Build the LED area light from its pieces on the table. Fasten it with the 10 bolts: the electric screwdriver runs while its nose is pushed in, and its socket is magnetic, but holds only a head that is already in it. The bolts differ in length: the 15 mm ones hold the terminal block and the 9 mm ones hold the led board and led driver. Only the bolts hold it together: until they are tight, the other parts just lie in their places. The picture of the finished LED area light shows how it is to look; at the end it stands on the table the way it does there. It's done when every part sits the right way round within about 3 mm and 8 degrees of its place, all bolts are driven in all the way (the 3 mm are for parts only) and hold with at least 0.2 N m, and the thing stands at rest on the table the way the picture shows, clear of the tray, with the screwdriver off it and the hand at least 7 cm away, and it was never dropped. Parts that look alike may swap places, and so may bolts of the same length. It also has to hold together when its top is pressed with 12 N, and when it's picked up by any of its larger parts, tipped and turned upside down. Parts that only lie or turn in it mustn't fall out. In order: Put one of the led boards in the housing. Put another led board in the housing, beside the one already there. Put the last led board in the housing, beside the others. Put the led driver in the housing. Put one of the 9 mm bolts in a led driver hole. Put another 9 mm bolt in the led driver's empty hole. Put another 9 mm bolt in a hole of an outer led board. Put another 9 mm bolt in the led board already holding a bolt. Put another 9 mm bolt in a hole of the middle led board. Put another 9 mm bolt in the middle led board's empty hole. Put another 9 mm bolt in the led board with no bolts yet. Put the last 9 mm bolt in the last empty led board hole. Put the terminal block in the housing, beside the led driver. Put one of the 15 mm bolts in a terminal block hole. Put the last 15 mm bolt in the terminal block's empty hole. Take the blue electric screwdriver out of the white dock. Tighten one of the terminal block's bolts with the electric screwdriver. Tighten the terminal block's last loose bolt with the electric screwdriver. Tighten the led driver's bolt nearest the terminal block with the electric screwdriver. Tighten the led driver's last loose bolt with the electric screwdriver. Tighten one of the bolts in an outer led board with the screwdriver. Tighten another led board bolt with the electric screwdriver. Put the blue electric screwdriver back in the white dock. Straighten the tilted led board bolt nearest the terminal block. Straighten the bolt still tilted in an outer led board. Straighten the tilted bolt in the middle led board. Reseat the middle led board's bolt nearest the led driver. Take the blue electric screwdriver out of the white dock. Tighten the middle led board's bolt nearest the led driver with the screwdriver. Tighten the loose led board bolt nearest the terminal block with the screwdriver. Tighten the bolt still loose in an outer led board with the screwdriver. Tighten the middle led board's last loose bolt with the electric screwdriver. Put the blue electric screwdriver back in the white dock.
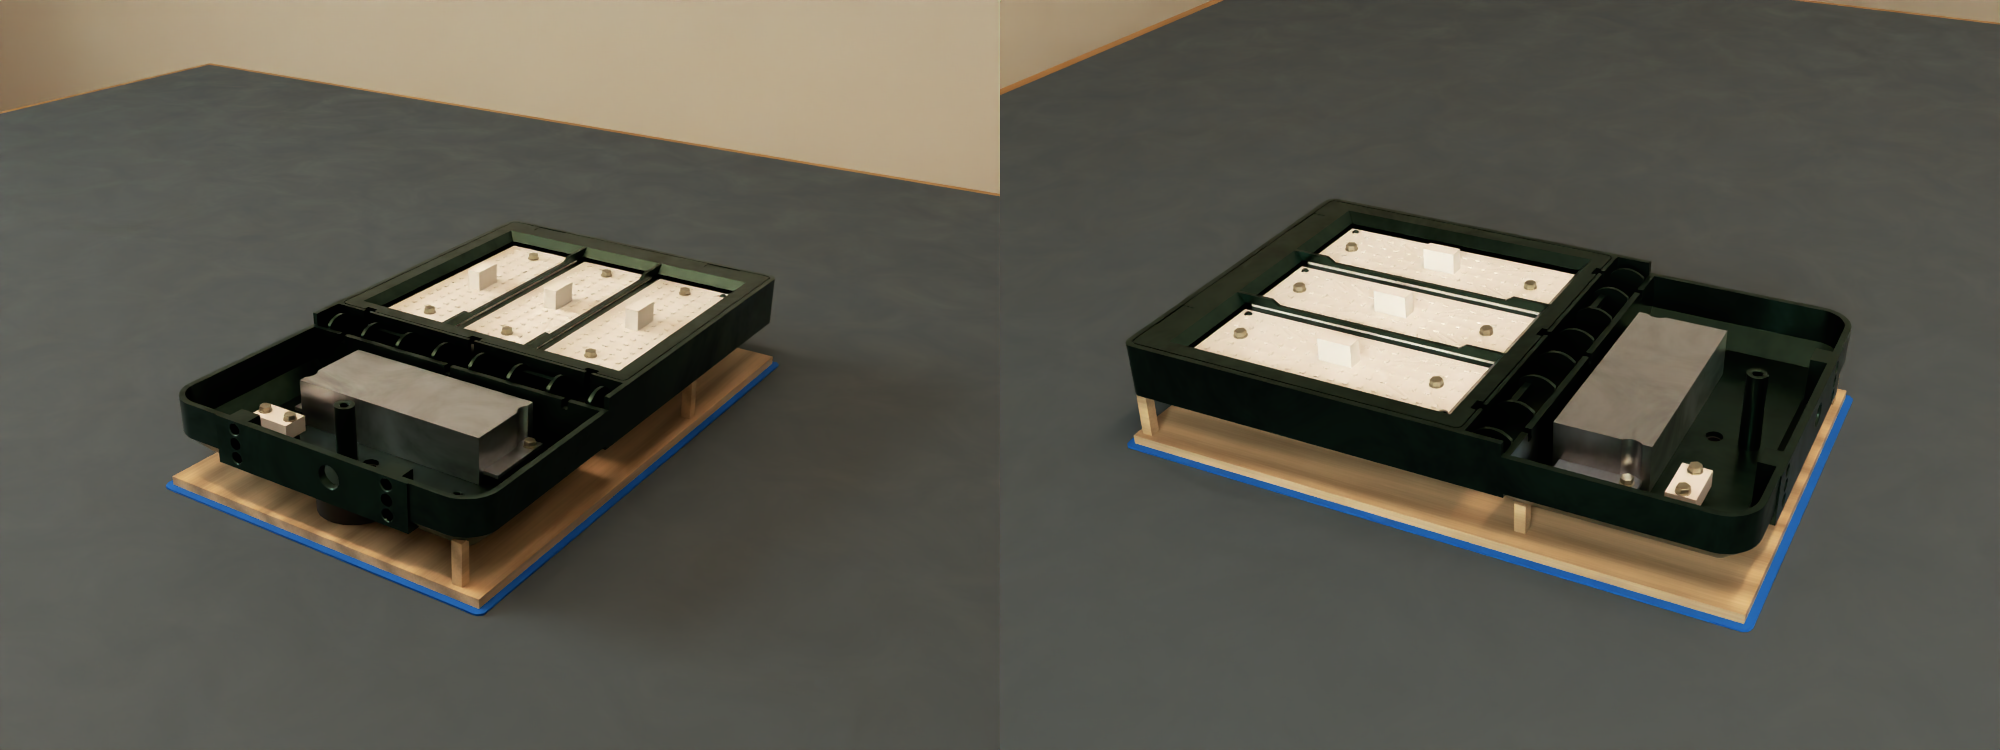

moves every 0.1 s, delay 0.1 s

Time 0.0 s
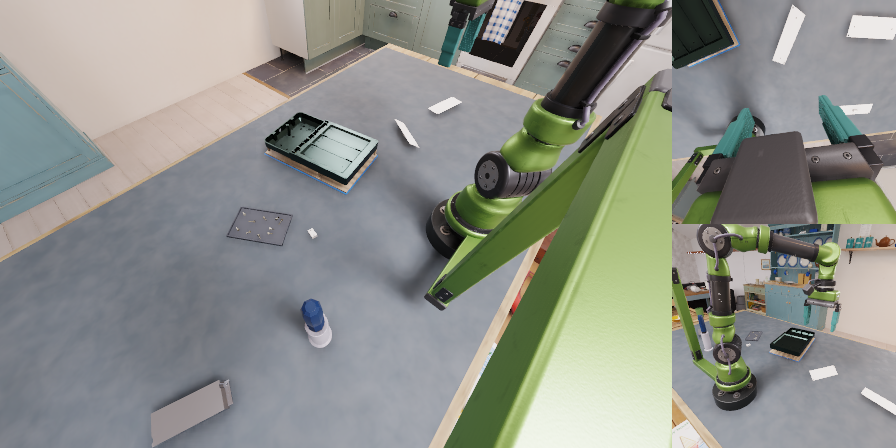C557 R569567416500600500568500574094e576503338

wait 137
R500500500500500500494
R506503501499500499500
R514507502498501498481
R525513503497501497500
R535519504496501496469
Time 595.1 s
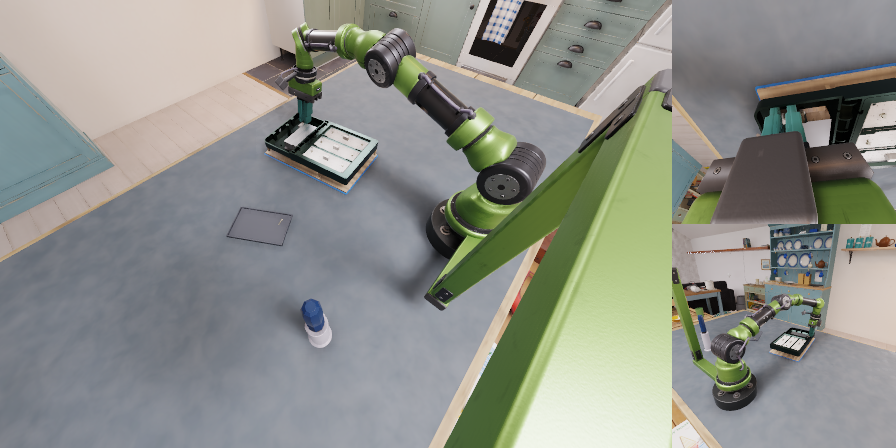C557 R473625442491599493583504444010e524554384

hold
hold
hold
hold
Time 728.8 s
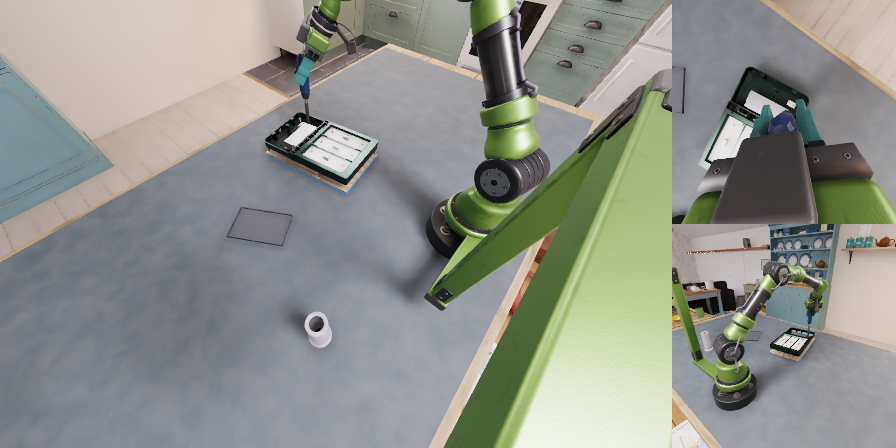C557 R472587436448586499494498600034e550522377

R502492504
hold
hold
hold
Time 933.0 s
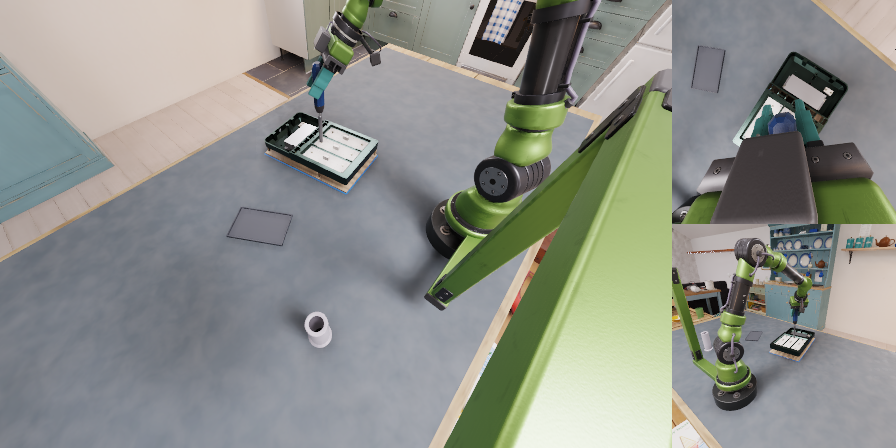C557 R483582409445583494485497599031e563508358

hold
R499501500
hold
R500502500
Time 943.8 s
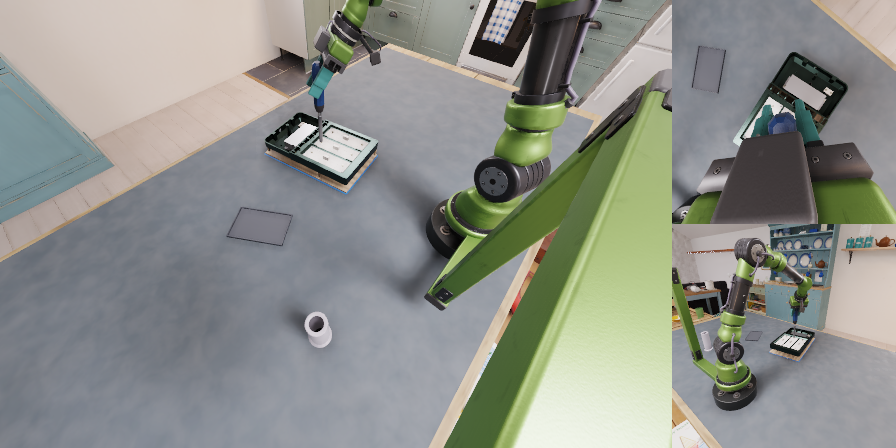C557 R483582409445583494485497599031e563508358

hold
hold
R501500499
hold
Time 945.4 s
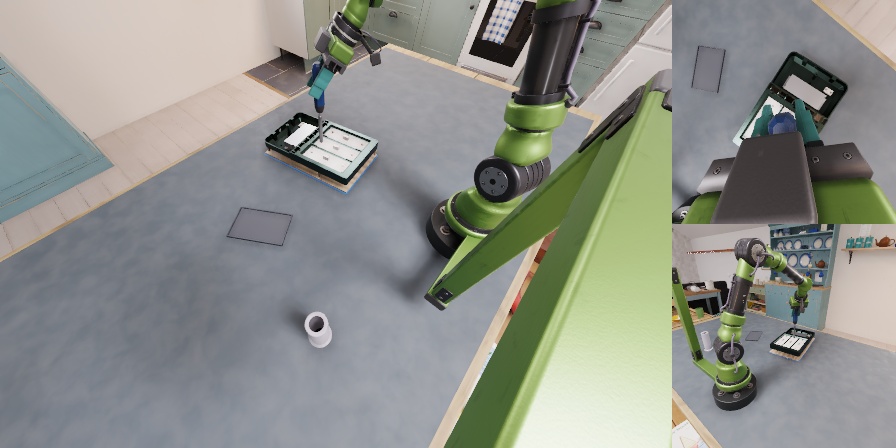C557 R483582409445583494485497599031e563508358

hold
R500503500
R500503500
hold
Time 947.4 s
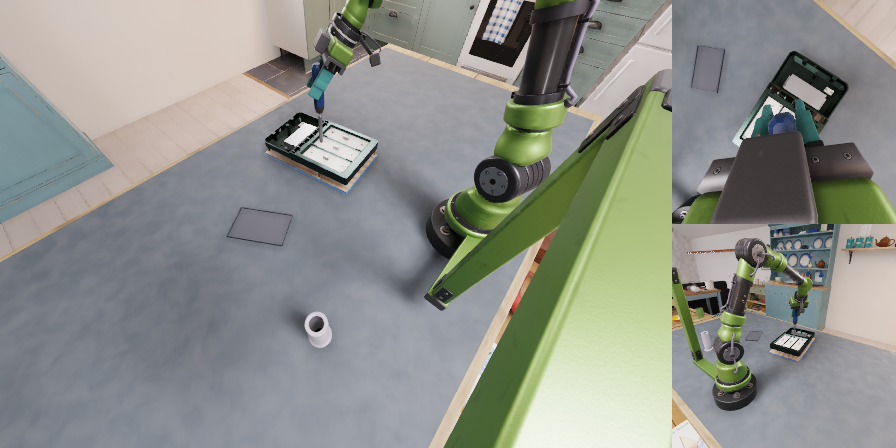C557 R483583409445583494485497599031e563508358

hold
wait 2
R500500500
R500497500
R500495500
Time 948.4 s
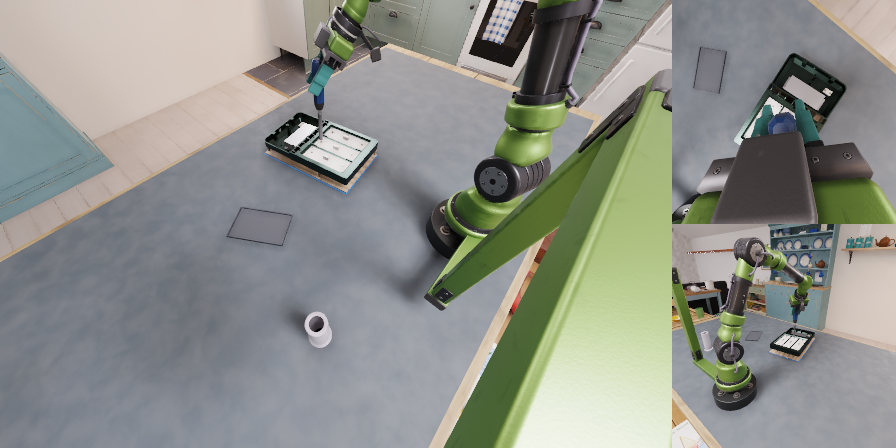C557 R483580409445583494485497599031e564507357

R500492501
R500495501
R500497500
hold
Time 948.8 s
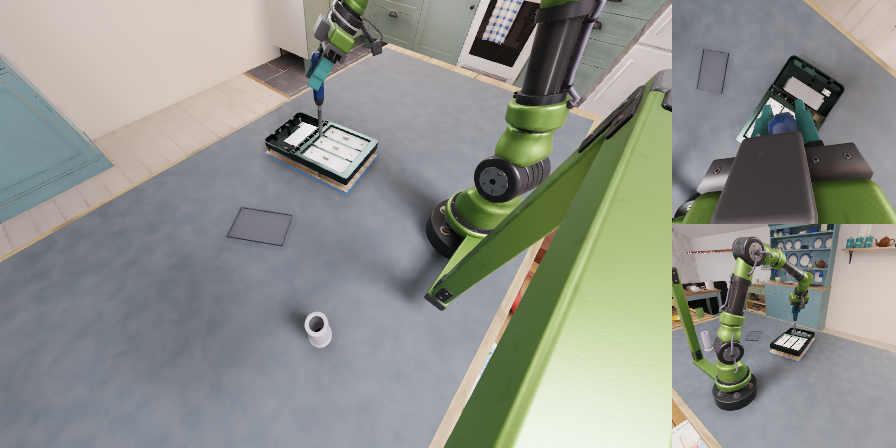C557 R483577409445583494485497599031e564507356

hold
hold
hold
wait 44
R503500505
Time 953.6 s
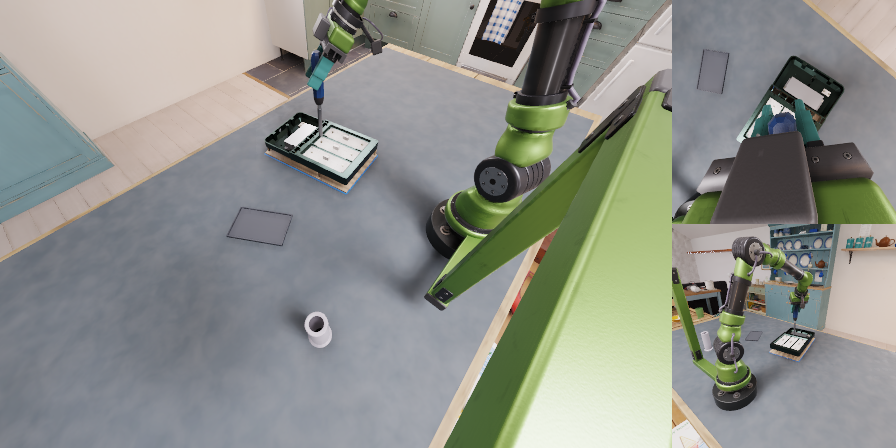C557 R483577409445583494485497599031e564507356

R508499512
R513499519500499500500
R516500523
R515502521500499499500
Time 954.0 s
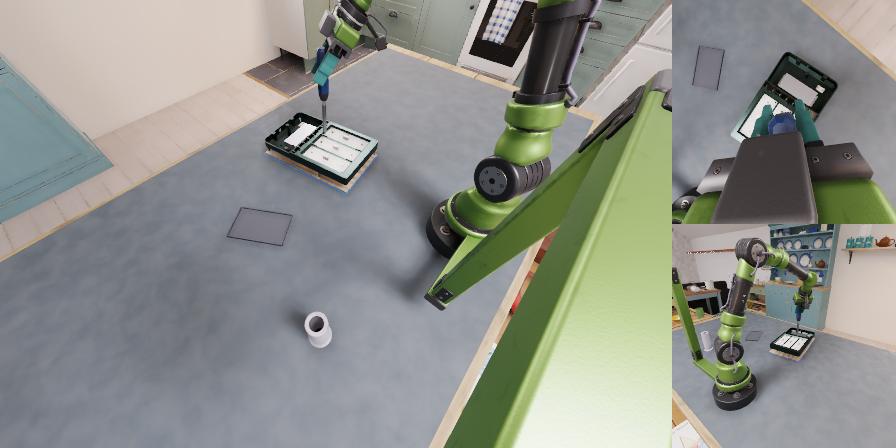C557 R487577415445583494484497599031e564508358

R511503514
R506503507
R502501503501500500500
hold
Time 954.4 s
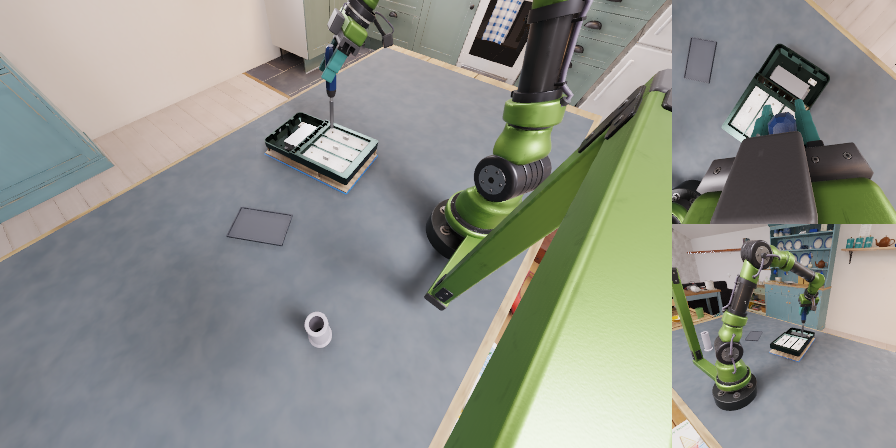C557 R491578420446584494484497599031e564509362

hold
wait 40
R500501500
R500505500
R499508500
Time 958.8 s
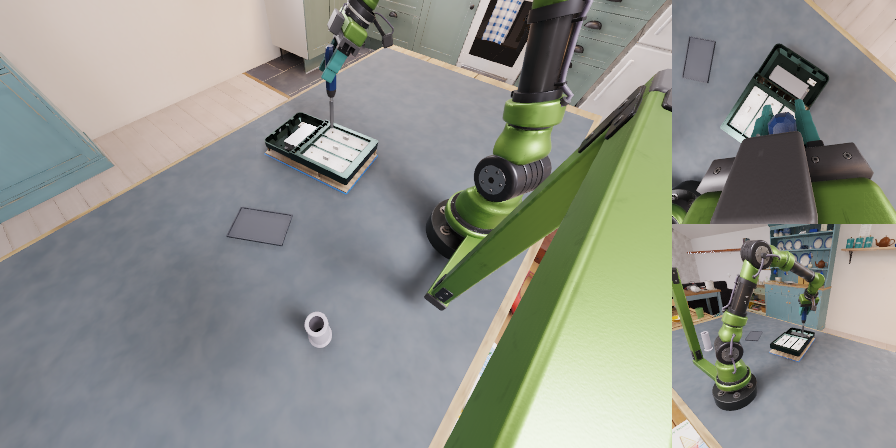C557 R491578420446584494484497599031e564509362

R499508500
R500507499
R500505500
R500504500
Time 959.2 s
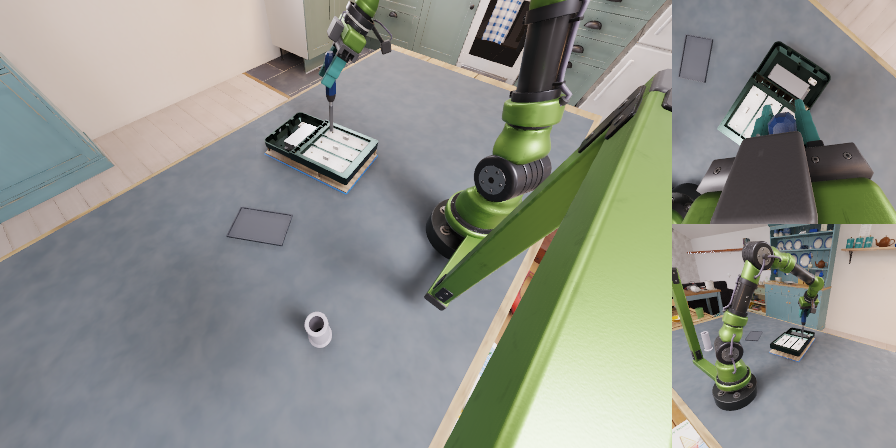C557 R491582420446584494484497599031e564509363

R500503500
hold
hold
hold
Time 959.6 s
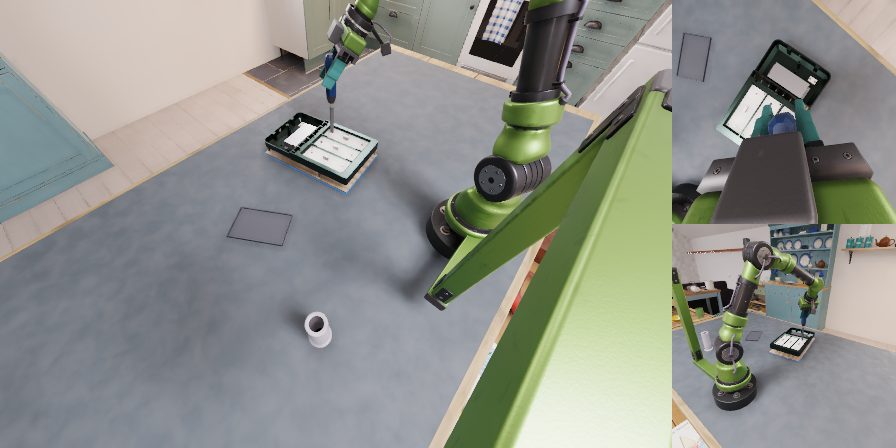C557 R491583420446584494484496599031e564510363

R500503499
hold
R499503499
hold
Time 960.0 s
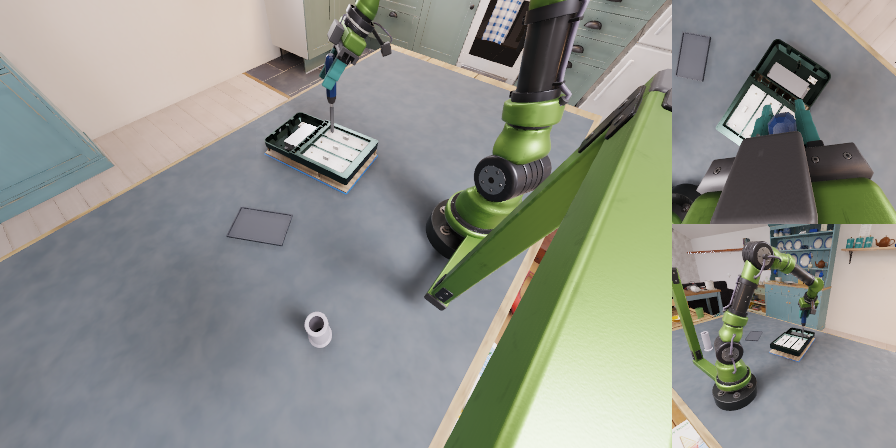C557 R491583420446584495484496599031e564509363

R499503499
R499503499
hold
hold
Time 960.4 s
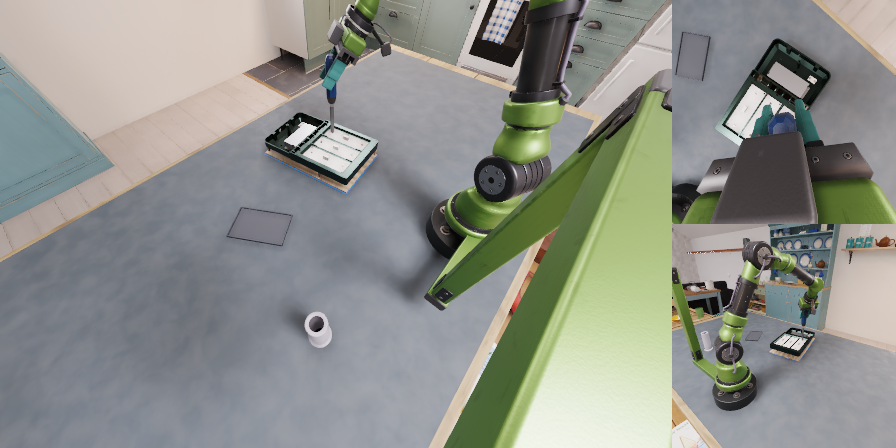C557 R491583420447584495484496599031e564510363

R498503499
hold
hold
hold
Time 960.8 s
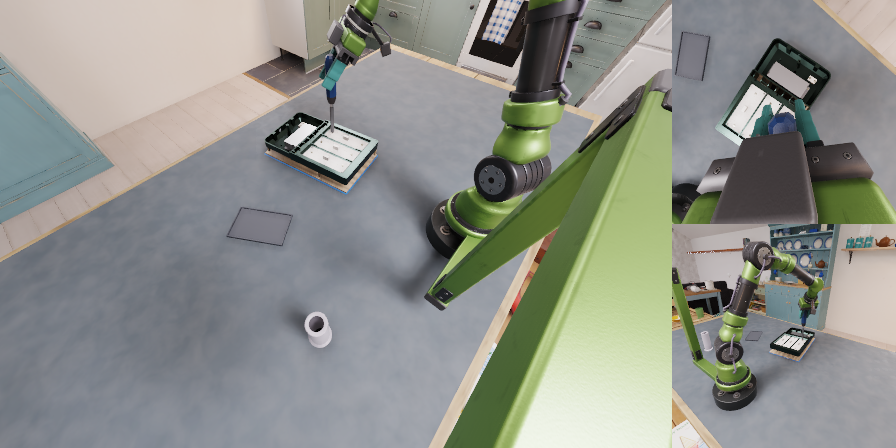C557 R491583421447585495484496599031e564510363

R499503499
hold
hold
hold
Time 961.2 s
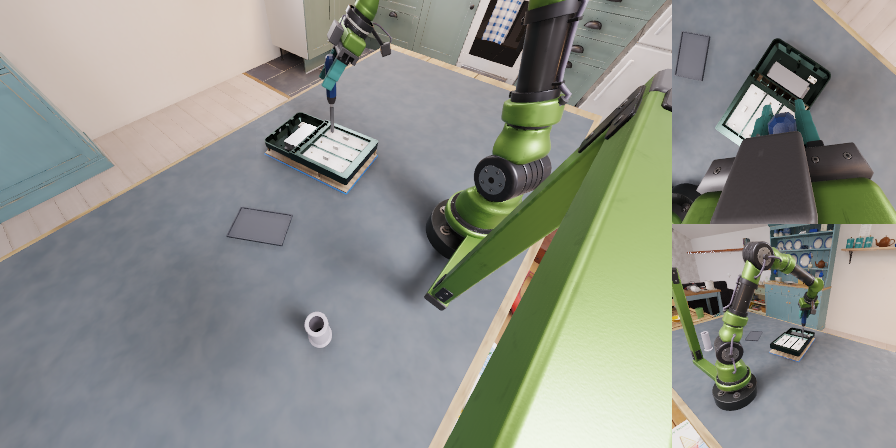C557 R491583421447584495484496599031e564510363

R499504499
hold
hold
hold
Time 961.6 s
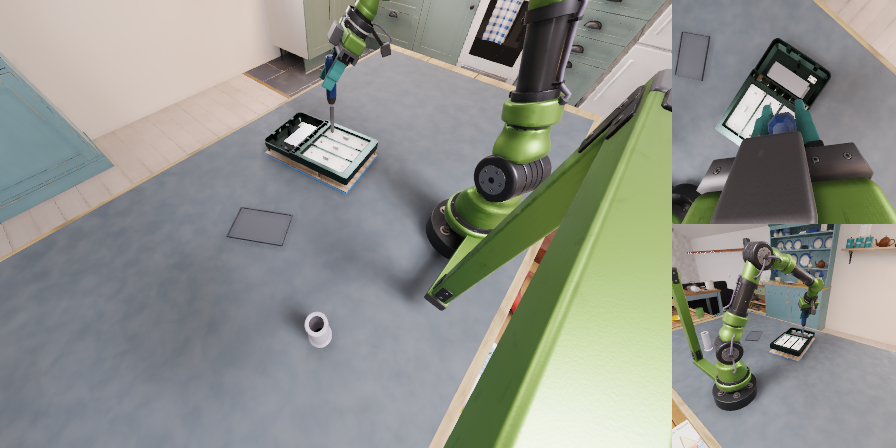C557 R491583421447584495484496599031e564510363

hold
R499504499
hold
R499505499
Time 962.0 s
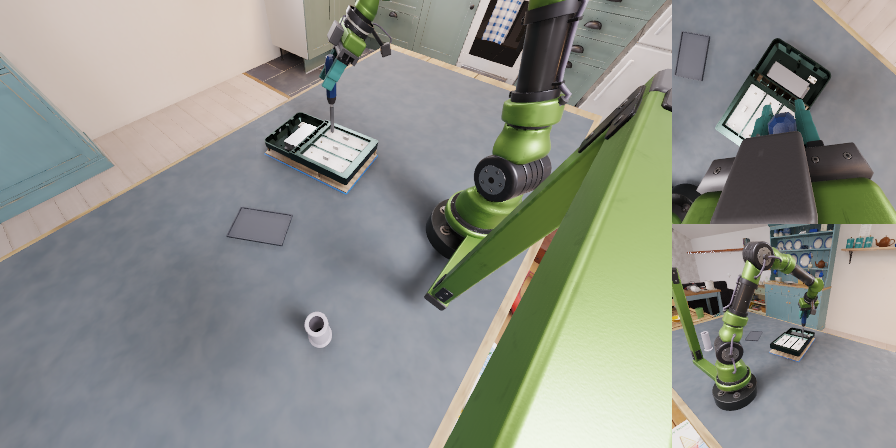C557 R491583421447584495484496599031e564510363

hold
hold
hold
R499505499
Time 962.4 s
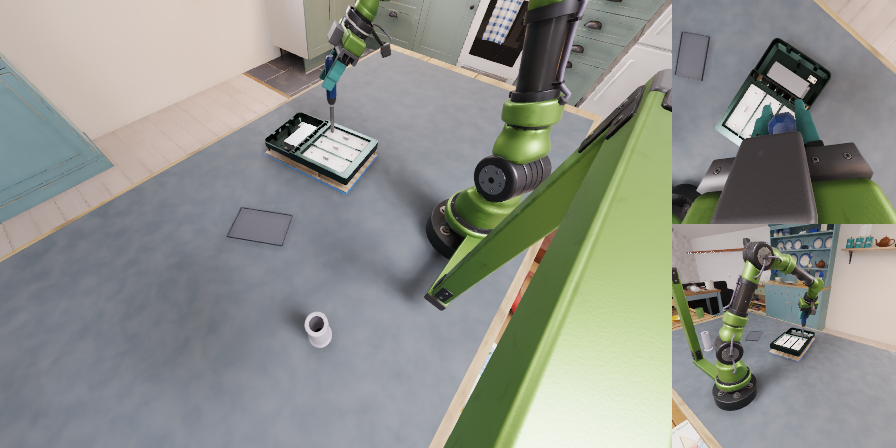C557 R491584421447584495484496599031e564510363

hold
hold
hold
hold
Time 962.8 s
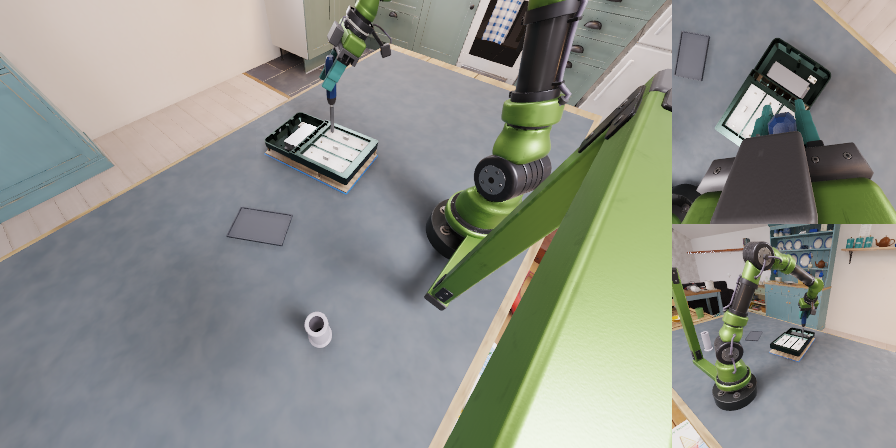C557 R491584421447584494484496599031e564510363

hold
hold
hold
R499505499
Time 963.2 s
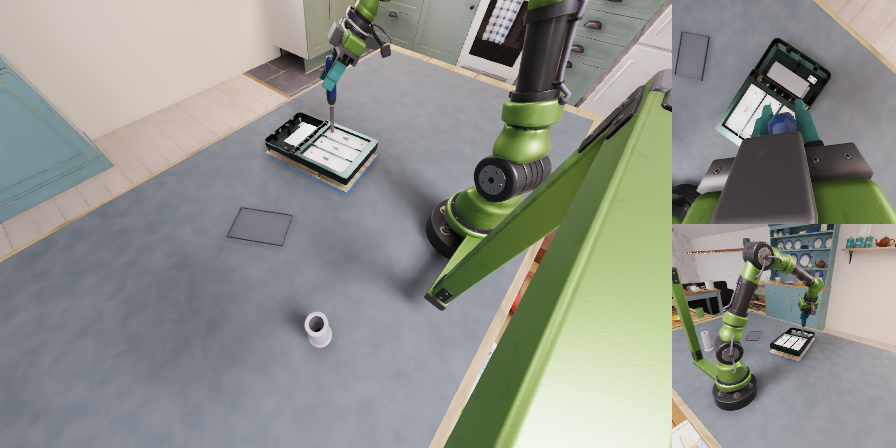C557 R491584421447584494484496599031e564510363

hold
hold
R499506499
hold
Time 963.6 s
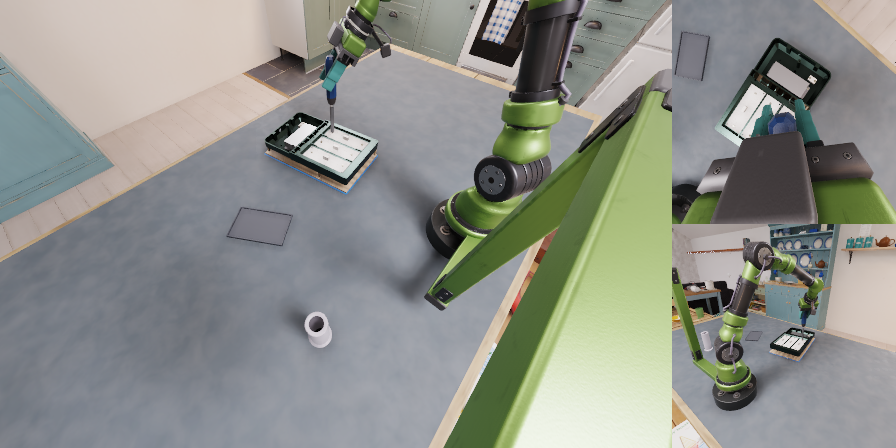C557 R491584421447584494484496599031e564510363

hold
hold
R499507499
hold
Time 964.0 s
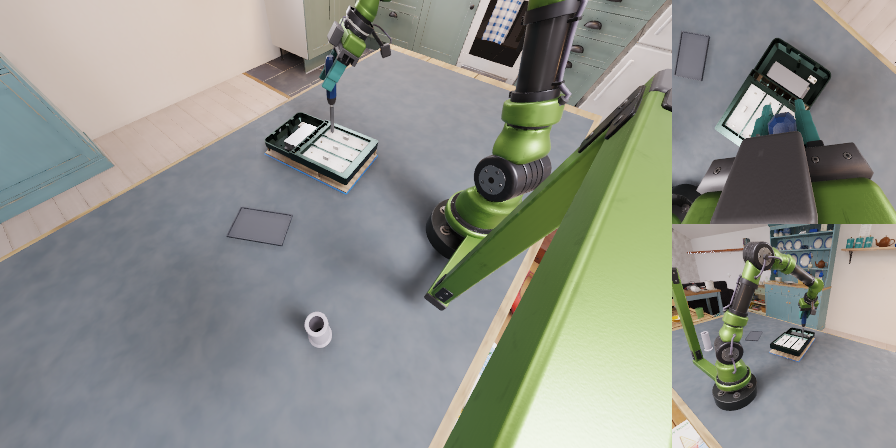C557 R491584421447584494484496599031e564510363

hold
hold
hold
hold
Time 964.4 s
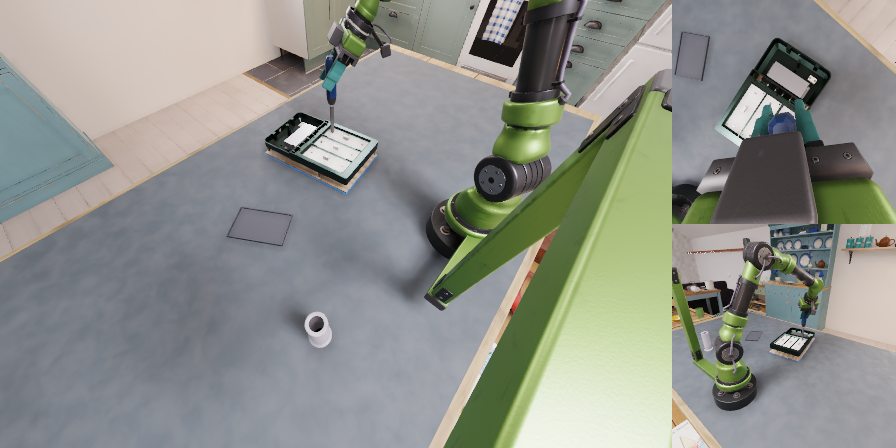C557 R491584421447584494484496599031e564510363

hold
hold
hold
hold
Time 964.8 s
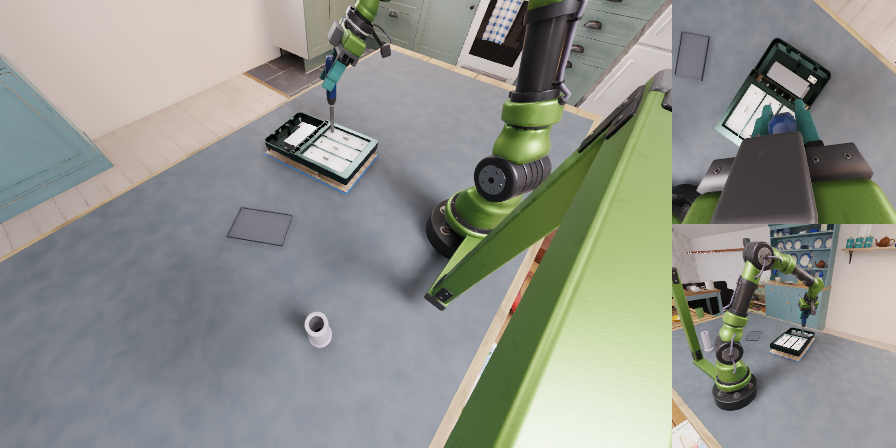C557 R491584421447584494484496599031e564510363

hold
hold
hold
hold
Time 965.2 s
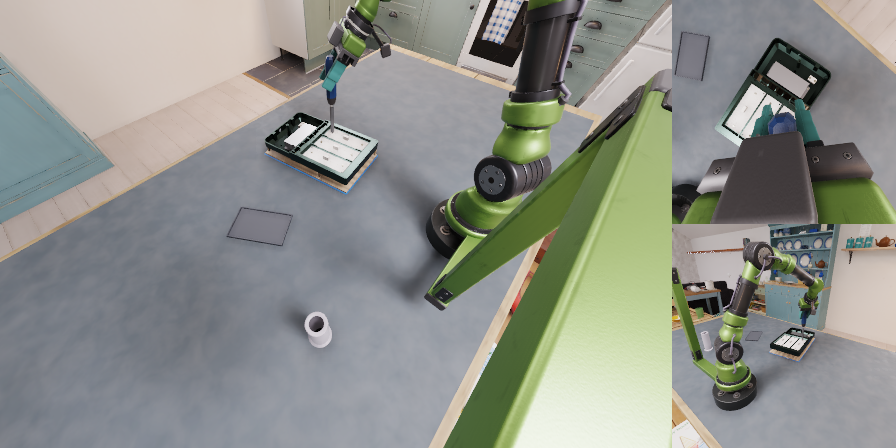C557 R491584421447584494484496599031e564510363

hold
hold
hold
hold
hold
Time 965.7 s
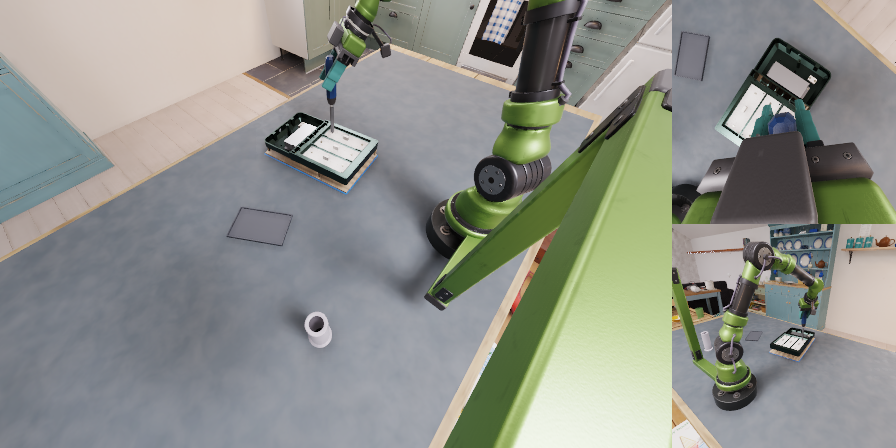C557 R491584421447584494484496599031e564510363

hold
hold
R499506499
R499504499
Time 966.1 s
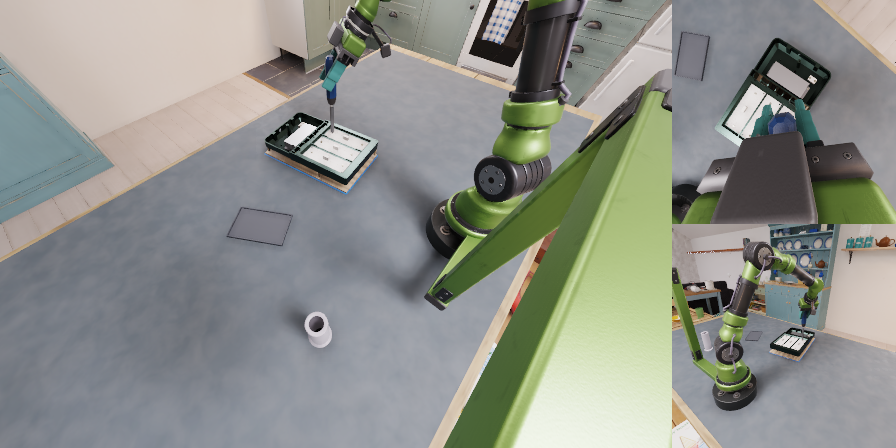C557 R491584421447584494484496599031e564510363

R499503499
R499502498
R499502498
R499501499
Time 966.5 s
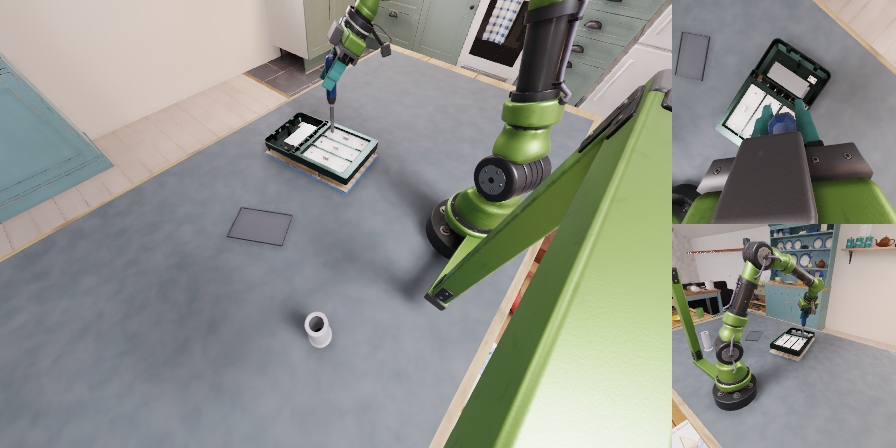C557 R491583420446584495484496599031e564510363

R499500499
R499500499
R499499499
R500498499
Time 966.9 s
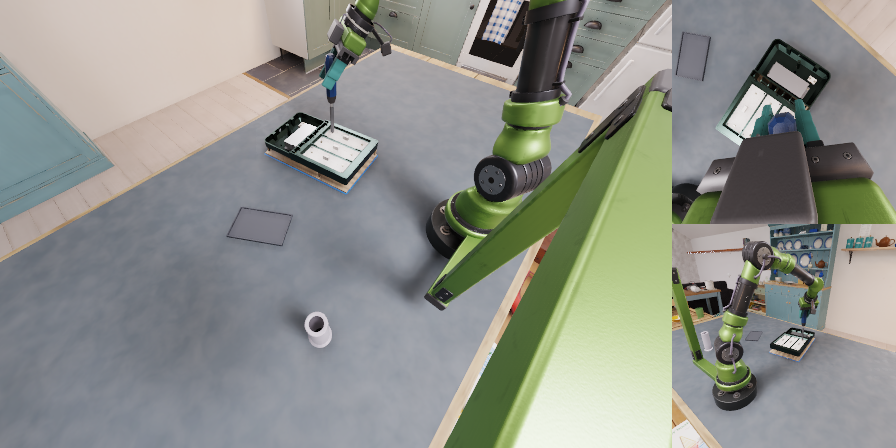C557 R491583420447584495484496599031e564509363

hold
R500498500
hold
R500499500
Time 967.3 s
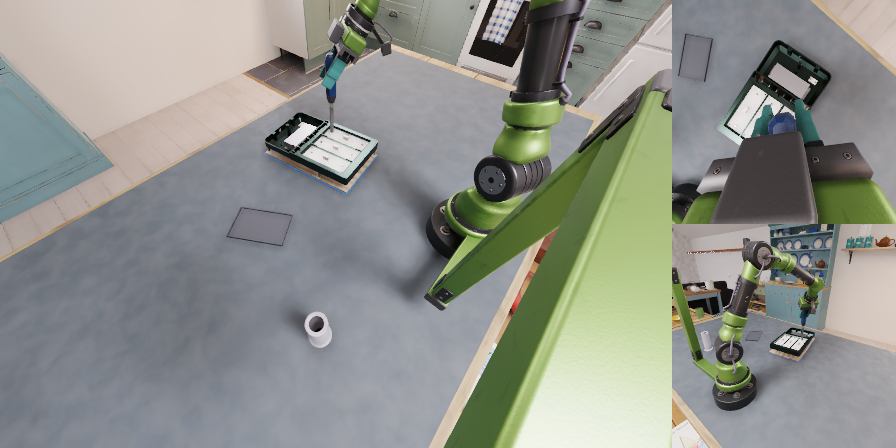C557 R491582420446584494484497599031e564509363

hold
hold
hold
hold
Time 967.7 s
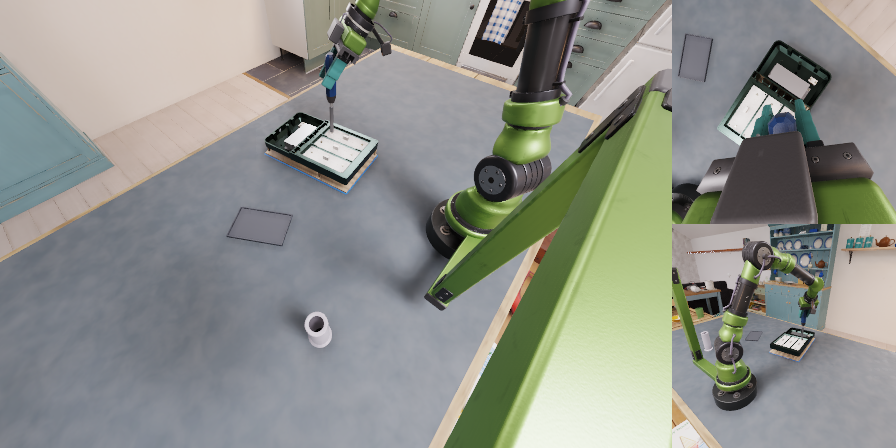C557 R491582420446584494484497599031e564509363

hold
hold
hold
R500501500
R500502500
